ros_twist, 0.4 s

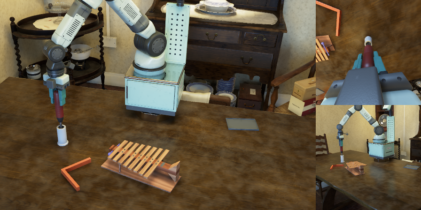R 364 -338 219, 3 0 -100, -17 -98 0, 32. Camera 1684 339 1072, -84 -16 -51, -21 98 4

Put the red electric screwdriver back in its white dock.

twist: {linear: {x: 0.000, y: 0.000, z: -0.017}, angular: {x: 0.00, y: 0.00, z: 0.00}}
gripper: {position: 0.000}
